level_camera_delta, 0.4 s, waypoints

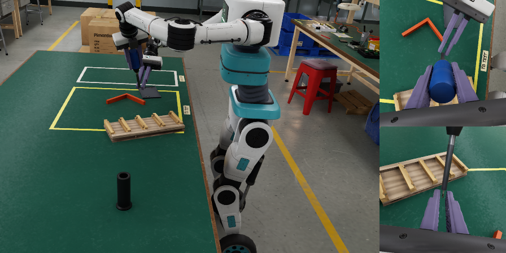R -180 604 1534, -15 55 -82, -98 0 18, 12. L -192 477 1455, 7 89 45, 90 -25 35, 35. Base. Camera 724, 3 46 89, 100 -7 0

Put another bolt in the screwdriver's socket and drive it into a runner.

R512509558523527464500 L490511366462520512465 B500500500
